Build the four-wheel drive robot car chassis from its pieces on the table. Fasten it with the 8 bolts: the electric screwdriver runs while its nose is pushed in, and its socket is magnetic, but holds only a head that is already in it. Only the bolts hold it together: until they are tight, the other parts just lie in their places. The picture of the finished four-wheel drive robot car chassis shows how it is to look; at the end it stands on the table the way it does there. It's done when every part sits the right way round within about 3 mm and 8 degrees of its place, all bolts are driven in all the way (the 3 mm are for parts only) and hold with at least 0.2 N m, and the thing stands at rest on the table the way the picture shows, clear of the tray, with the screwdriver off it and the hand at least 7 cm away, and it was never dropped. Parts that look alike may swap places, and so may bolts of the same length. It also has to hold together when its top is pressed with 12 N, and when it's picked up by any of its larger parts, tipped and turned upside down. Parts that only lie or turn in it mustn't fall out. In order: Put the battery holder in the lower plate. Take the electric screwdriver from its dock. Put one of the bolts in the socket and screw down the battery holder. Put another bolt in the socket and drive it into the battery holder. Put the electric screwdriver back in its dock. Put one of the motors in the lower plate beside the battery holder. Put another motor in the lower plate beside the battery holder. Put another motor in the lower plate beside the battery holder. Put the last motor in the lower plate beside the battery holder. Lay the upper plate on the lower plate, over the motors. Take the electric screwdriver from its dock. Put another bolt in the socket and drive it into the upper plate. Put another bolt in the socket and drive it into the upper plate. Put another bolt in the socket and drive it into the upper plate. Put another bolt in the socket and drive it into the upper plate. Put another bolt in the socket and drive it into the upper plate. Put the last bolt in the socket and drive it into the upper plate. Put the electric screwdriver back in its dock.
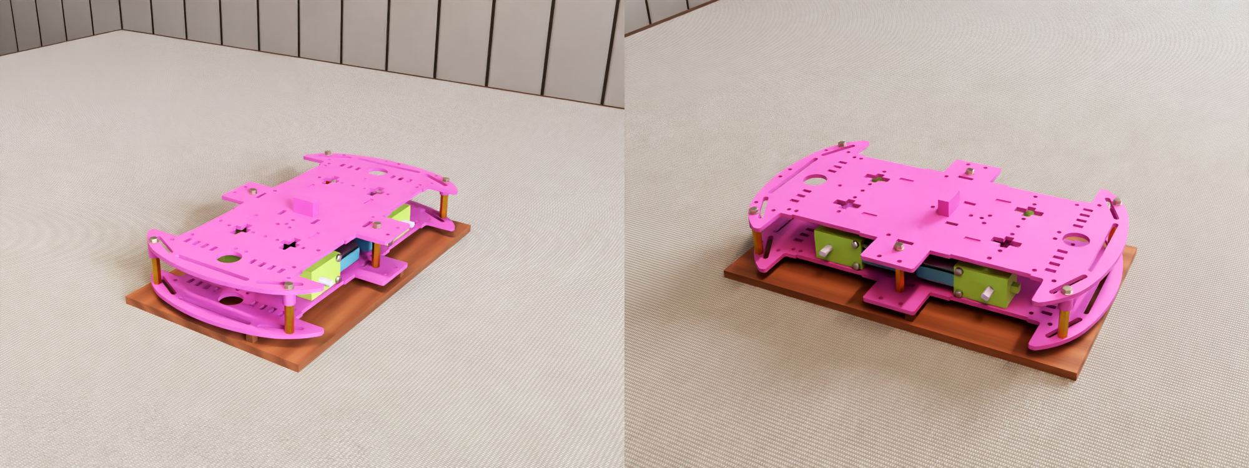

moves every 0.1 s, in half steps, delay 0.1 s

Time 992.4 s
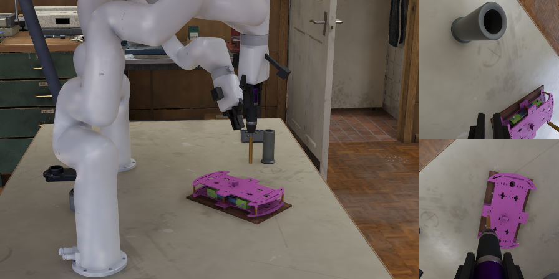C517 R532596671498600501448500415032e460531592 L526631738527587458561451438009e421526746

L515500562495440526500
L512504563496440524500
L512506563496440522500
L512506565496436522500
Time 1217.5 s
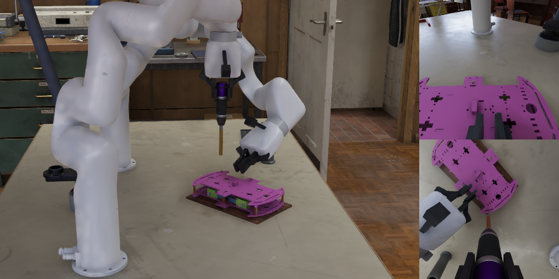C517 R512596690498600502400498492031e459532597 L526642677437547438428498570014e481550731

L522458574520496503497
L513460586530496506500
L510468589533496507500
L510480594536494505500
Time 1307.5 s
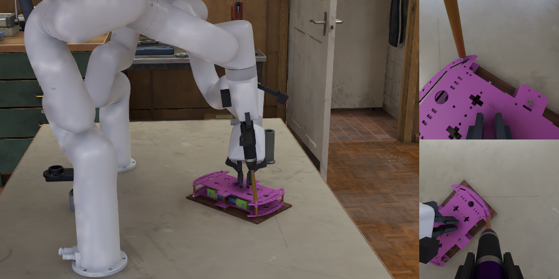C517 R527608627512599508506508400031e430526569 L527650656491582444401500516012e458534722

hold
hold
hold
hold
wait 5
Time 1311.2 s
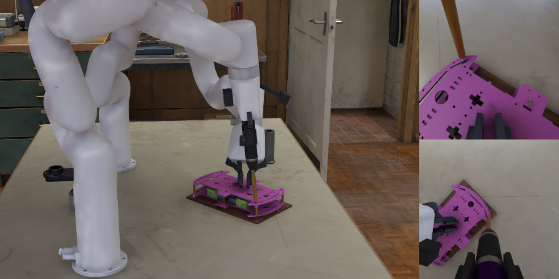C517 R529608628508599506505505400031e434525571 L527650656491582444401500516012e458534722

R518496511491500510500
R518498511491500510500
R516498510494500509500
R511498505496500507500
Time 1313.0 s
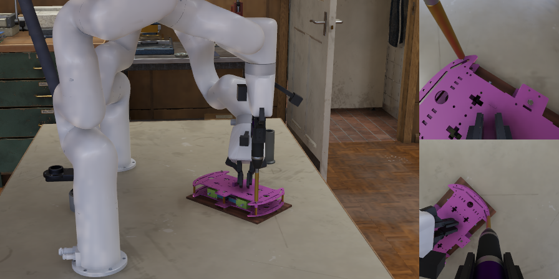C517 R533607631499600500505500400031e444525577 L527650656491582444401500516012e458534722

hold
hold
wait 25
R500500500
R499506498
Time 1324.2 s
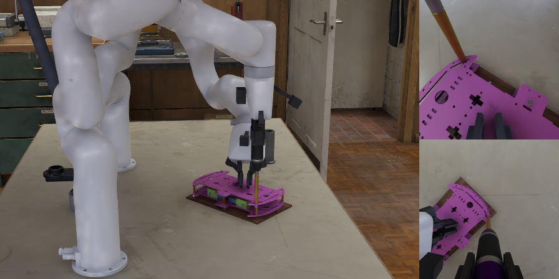C517 R533608630499600500505500400031e443525576 L527650656491582444401500516012e458534722

R502452499
R499446502 L499504502
R499452502 L500496500
R501464502 L499486502
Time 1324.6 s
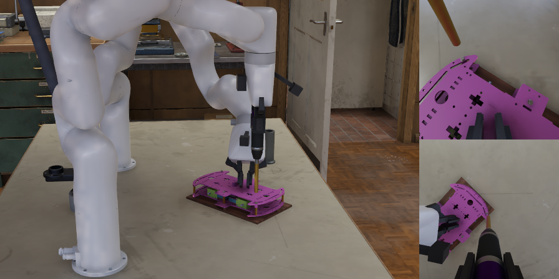C517 R533598630499600499505499400031e443525576 L527649656491582444401500515012e458534722

R499482502 L500480500
L502482499
R500498500
L502494499
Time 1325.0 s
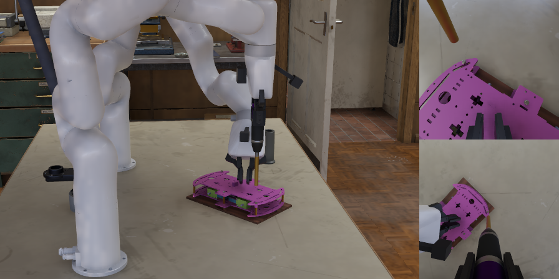C517 R533596630499600499505499400031e443525576 L527646656491582444401500516012e456533723

L500498500
hold
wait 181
L501490504
L503476513502500501503
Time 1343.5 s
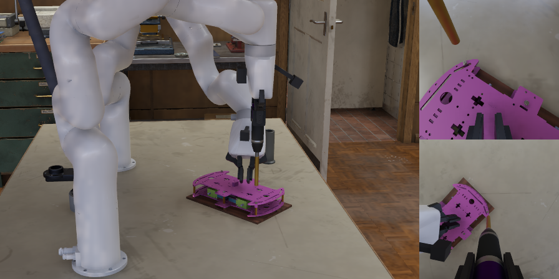C517 R533596630499600499505499400031e443525576 L527646656491582444401500516012e456533724

L503462536503496503500
L495456559506494508500
L487464581509490513496
L475480595512488518500
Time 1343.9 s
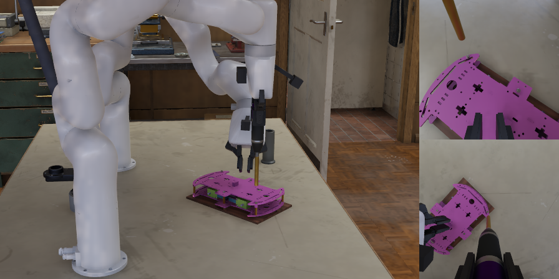C517 R533596630499600499505499400031e443525576 L527637665490584446401496512015e448529729

L470492600515486521500
L472492598516484519500
L472494598516484519500
L472496598516484519500
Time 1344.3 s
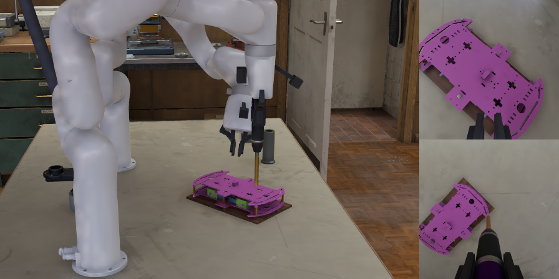C517 R533596630499600499505499400031e443525576 L520635689484588455402481497011e440527734

L474496599518484517500
L475496595518484517500
L474496599518484517500
L480496600519484515500
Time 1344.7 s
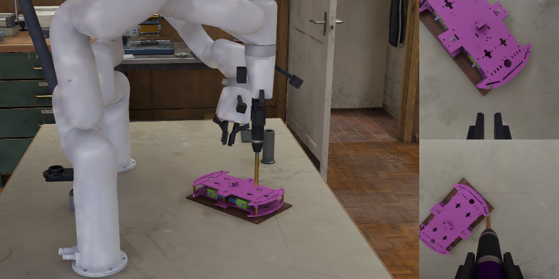C517 R533596630499600499505499400031e443525576 L515634708479590463406471483011e435526737

L484498601521482516500
L488500600521482516500
L493502604521482514500
L496504600519484513500
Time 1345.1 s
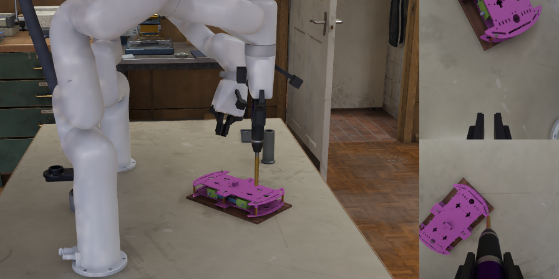C517 R533596630499600499505499400031e443525576 L512634733473593474414465464011e434526739

L502506602521482514500
L508508601522480512500
L512508594522482512500
L515508599522482512500
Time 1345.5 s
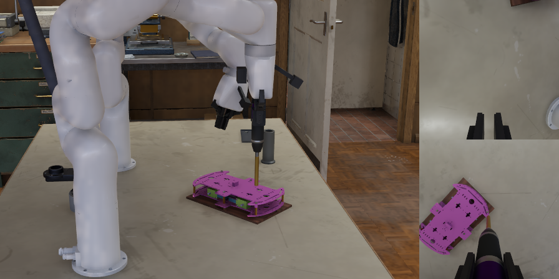C517 R533596630499600499505499400031e443525576 L513635752469593483422464449011e442527741

L519506594520484509500
L523508595523482508500
L529510594523482508500e559522503
L532512591521482508500
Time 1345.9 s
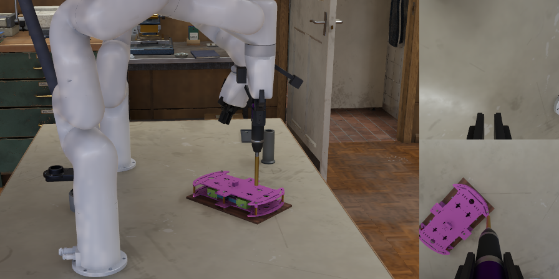C517 R533596630499600499505499400031e443525576 L517636774463593493433468433011e454531742

L534514590523484506500
L536514592523484506500
L537516588521484506500
L538516591524484504500
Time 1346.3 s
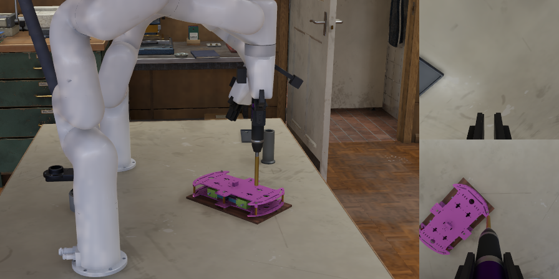C517 R533596630499600499505499400031e443525576 L526640797458591504446478419011e468538745

L536516592524484502500
L535514594522484502500
L533516594522484502500
L533522585522486502500
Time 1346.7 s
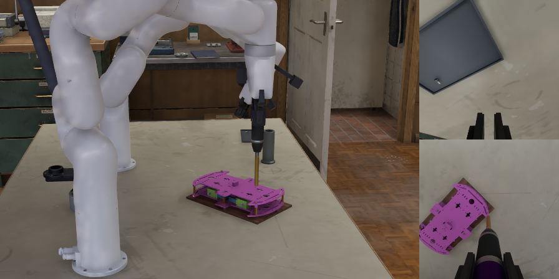C517 R533596630499600499505499400031e443525576 L533643818455588514457492410011e480550751

L528536559516490500500
L516550535510494501500
L509546515504498499500
L503528505
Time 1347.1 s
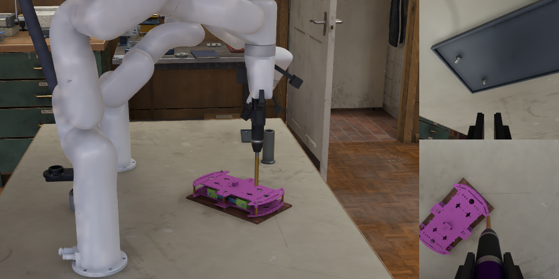C517 R533596630499600499505499400031e443525576 L537652826453586518462499407011e487561755

L501512504
hold
hold
hold
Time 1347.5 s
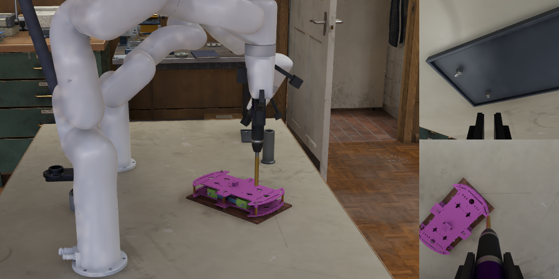C517 R533596630499600499505499400031e443525576 L537654827454587518462500407011e487561755

hold
hold
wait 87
L500502500
L500510500500496500500
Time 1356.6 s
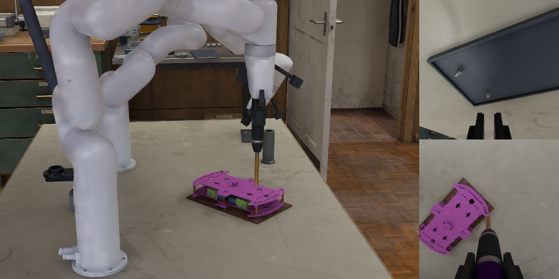C517 R533596630499600499505499400031e443525576 L538654827454587519462500407011e487561755

L499520502500494500500
L498526501500492500500
L500524500500494500500
L502520501
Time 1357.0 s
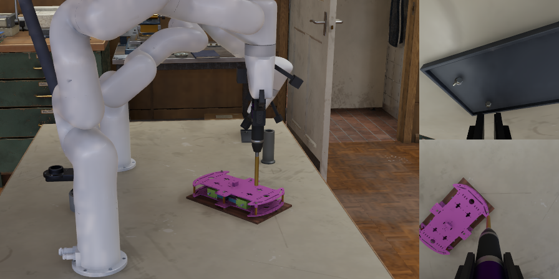C517 R533596630499600499505499400031e443525576 L537660827453587516467500406011e489564756

L500514500
L500506500
L499506498
hold
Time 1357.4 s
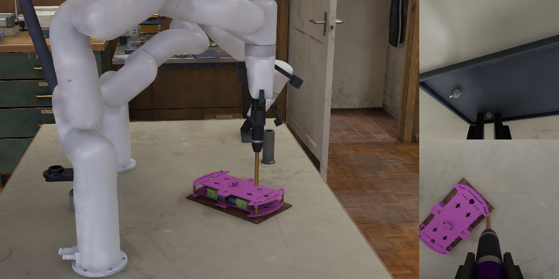C517 R533596630499600499505499400031e443525576 L537661827453587516467500406011e489565757

hold
L500502500500500500496
hold
L500502500500500500496
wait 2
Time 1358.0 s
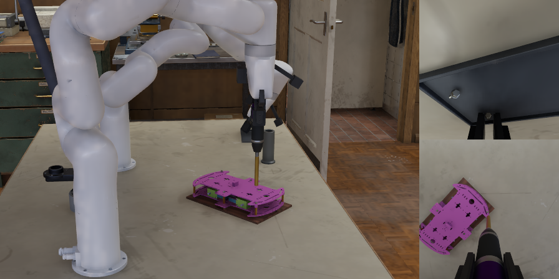C517 R533596630499600499505499400031e443525576 L537661827453587516467500406006e489565757

L500502500
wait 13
L504500501
L510500503
L512500503
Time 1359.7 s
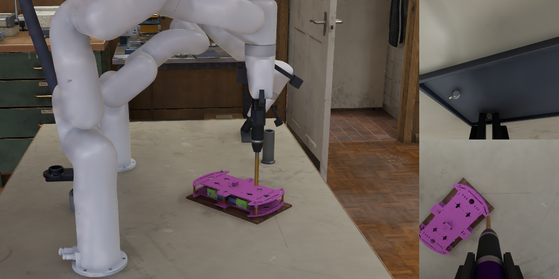C517 R533596630499600499505499400031e443525576 L538661827453587516467500406006e490566757

L508500502500500500503
hold
hold
hold
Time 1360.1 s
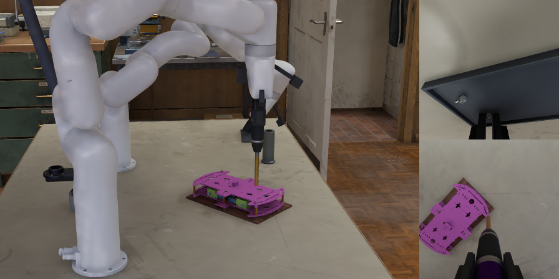C517 R533596630499600499505499400031e443525576 L540661827453587516467500406009e490567757

hold
L500500500
hold
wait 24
L500492500
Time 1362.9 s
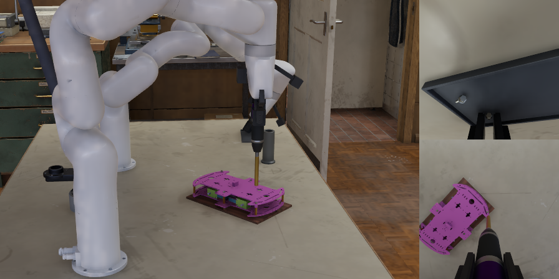C517 R533596630499600499505499400031e443525576 L540661827453587516467500406009e490567757

L500482500499500498500
L497472503497500489500
L491472504493500478500
L489478503492498477500
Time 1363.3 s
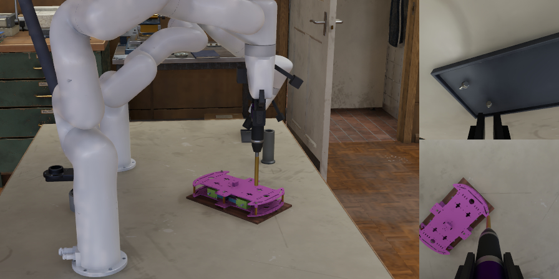C517 R533596630499600499505499400031e443525576 L538656828460591514467500406009e486560757

L494488500494500484500
L496496499496500491500
hold
L499498502500500500500
